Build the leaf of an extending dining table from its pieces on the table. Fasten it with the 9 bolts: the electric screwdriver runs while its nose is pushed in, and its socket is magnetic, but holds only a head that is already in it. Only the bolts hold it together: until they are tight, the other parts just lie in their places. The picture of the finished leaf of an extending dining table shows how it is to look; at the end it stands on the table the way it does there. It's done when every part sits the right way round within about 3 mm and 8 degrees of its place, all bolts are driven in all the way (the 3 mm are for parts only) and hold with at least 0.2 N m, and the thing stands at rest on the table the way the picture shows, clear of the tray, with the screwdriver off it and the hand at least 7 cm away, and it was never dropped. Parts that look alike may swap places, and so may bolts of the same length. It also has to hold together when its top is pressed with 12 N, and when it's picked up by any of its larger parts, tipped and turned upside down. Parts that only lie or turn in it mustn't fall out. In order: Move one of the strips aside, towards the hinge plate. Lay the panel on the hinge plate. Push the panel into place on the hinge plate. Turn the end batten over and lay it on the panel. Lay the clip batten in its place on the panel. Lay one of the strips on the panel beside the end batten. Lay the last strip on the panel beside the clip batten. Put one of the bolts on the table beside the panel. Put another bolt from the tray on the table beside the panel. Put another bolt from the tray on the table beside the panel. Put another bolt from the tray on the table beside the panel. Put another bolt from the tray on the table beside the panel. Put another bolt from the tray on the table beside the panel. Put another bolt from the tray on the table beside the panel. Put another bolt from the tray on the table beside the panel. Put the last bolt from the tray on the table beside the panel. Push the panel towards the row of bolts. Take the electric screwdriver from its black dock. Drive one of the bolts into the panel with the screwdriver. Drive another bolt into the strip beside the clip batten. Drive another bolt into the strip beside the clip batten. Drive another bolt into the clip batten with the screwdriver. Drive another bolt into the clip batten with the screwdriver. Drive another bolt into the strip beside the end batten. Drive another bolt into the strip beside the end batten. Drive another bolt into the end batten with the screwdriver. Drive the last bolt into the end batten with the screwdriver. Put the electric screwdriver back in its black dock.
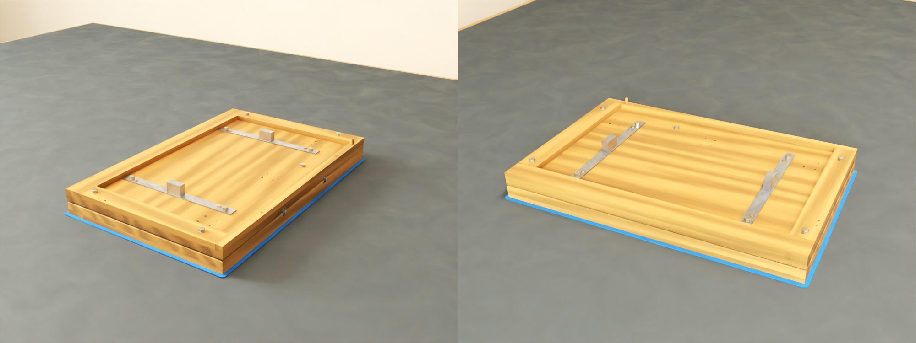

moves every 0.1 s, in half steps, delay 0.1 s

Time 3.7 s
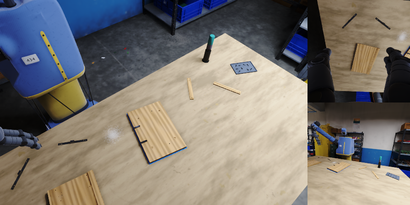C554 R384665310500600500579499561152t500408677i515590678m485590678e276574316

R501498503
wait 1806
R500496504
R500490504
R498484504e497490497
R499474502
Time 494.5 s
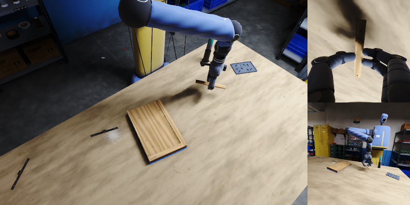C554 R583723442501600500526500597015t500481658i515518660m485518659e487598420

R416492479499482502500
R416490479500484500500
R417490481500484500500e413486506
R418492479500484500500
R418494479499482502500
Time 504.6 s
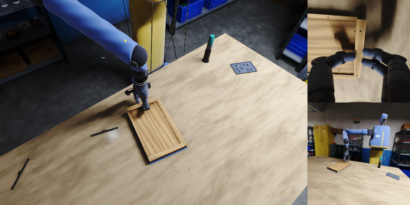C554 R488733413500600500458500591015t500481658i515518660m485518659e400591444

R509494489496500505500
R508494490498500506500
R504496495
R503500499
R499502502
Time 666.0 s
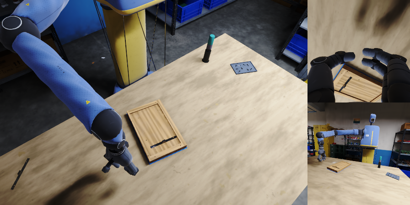C554 R469720322501600500419500558017t500479659i515518660m485519660e394605394

B501469499
B501473499
B500479500
B500484500
B500490500
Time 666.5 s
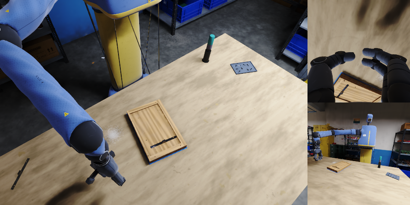C554 R457721312501600500419500558017t500479659i515518660m485519660e381605383

hold
hold
hold
hold
hold
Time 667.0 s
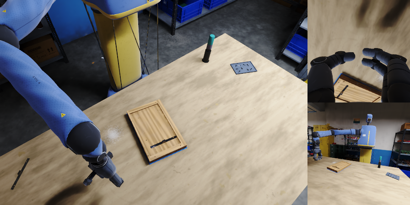C554 R457720312500600500419500558017t500479659i515518660m485519660e380605382

hold
hold
hold
hold
hold
hold
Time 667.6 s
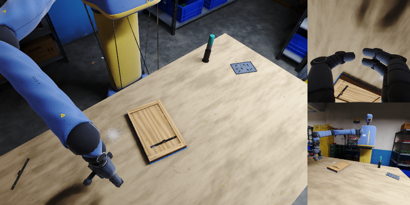C554 R457720312500600500419500558017t500479659i515518660m485519660e380605383

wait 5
R501494503
R501486503
R494478504500504500500e501484498
R478472506500514500500e487474501
R456470508500526500500
R428478512500540500500
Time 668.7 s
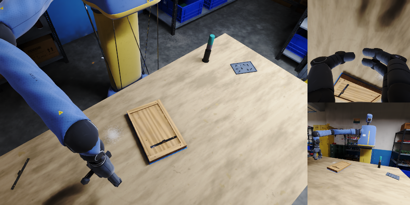C554 R454717312500600500423500564017t500479659i515518660m485519660e375600384

R407486512500550500500i500501500
R398494512500556500500
R398494512500558500500
R399498515502558501500
R401498516500558500500
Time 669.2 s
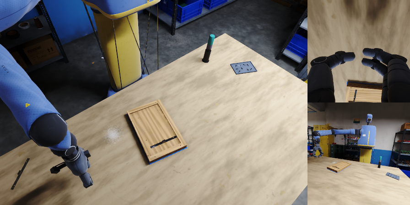C554 R432715314500600499456501590017t500479659i515519660m485519660e360599390

R401500516500558500500
R400500513500558500500
R402502512500558500500
R402506512500558500500
R398510512500556500500
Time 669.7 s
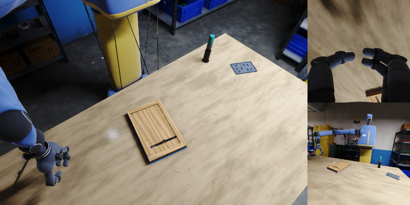C554 R403716318500600500513500599017t500479659i515519660m485519660e340597402

R395510514500556500500
R398510512500558500500
R400510513500558500500
R400514511500556500500
R399516511500556500500
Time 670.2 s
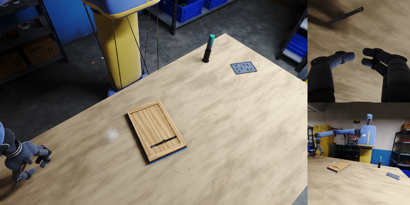C554 R379719320500600500557500582017t500479659i515519660m485519660e330594410

R400518513500556500500
R402522514500554500500
R419532513498544499500
R440538510499534502500
R469534507499518502500
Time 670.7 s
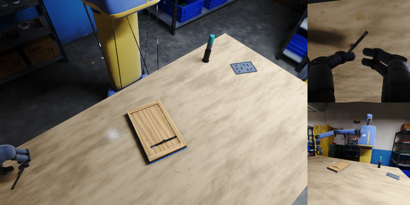C554 R353726323501600500589499546017t500479659i515519660m485519660e323592417

R490524504
R498510506498502499500
hold
hold
hold
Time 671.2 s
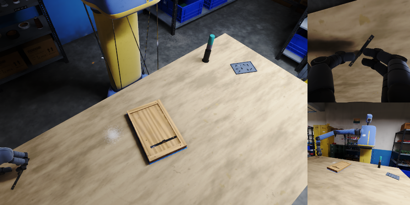C554 R349732323500600500593500538017t500479659i515519660m485519660e323593417

hold
hold
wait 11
R501500503
R502504501
R504512502
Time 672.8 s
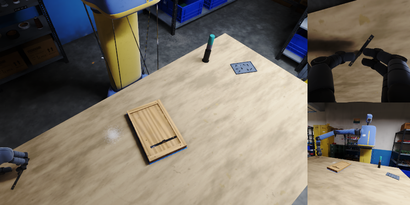C554 R349732323500600500592500538017t500479659i515519660m485519660e323593417

R503518503
R503522503
R504520502
R506514502e518510483
R505508504
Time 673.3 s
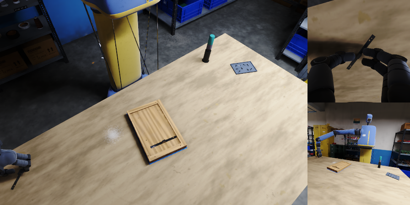C554 R350738323500600500592500538017t500479659i515519660m485519660e325595415

hold
hold
hold
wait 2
R501498503
R501502503
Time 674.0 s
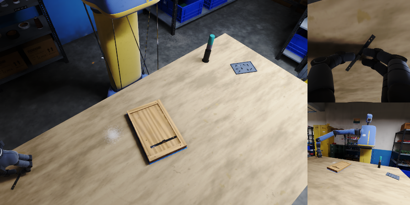C554 R350739323500600500592500538017t500479659i515519660m485519660e325595414

R501504503
R501504503
R498504504
R498504504
R498502504
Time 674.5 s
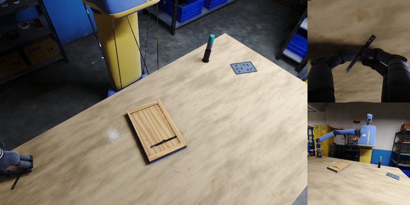C554 R351741323500600500592500538017t500479659i515519660m485519660e326596414

R501500503
R499500502
R501496503
Ri500501501m500501500
hold
R499496502i500501501
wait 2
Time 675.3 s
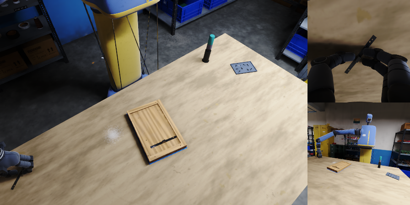C554 R350742323500600500592500538018t500479659i515519660m485520660e326596414

Rt500503500i500498501m500497500
R501496503t500502499i500499500m500498499
R501494503t500503498i500498499m500497498
Rt500504497i500496498m500496498
R501494503t500504498
R501494503
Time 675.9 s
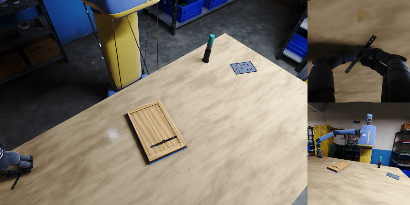C554 R351741323500600500592500538009t500484656i515516659m485515659e326596414

Rt500502500m500498500
Rt500502500i500498500
hold
Rt500502500i500498500m500498500
Rt500502500i500498500m500498500
Rt500502500m500498500
Rt500502500i500498500m500498500
Ri500498500m500498500
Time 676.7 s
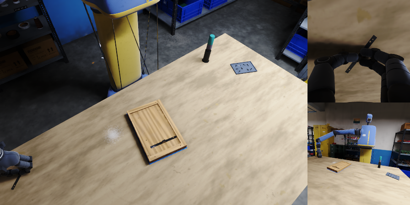C554 R350741323500600500592500538001t500488657i515511658m485512659e326596414

Rt500502499m500497499
Rt500503499i500498500
hold
hold
Rm500496499
Rt500503499
hold
Ri500499500
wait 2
Rt500504498
hold
R499496502
R499492502m500495498
R499488502
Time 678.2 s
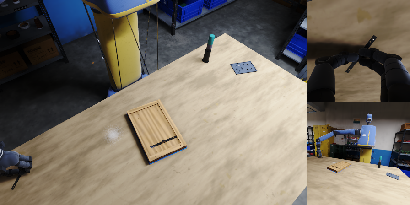C554 R350741323500600500592500538000t500489657i515509658m485512660e326596414

R500480504
R500468504
R503458503
R507450505500496500500
R515448510502492501500
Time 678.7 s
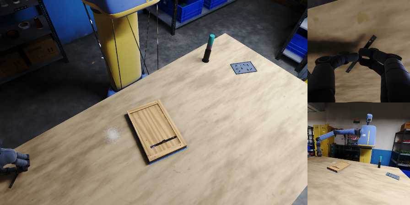C554 R351733324500600500592500539000t500489658i515509658m485512660e323593416

R530450517502488501500i500499500
R544462524500482500500
R558474532500476500500
R568482539500472500500
R575486543500468500500
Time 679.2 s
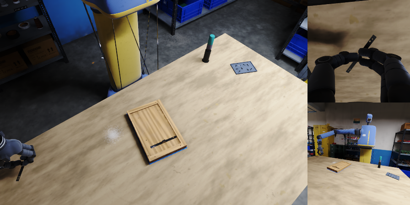C554 R363725330500600499584500555000t500489658i515508658m485512660e321590419

R579488545503466499500
R580490543503466499500
R580490541500468500500
R580488543500468500500
R577488544501468498500
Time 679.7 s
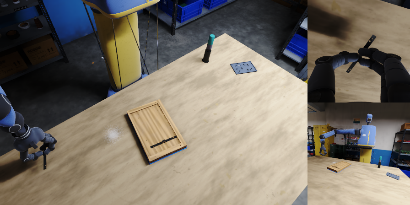C554 R382723340500600499566501575000t500489657i515508658m485512660e321590418

R577490544503466499500
R575492543502466501500
R578494542500468500500
R576494542501468498500
R576494542501468498500e527510476
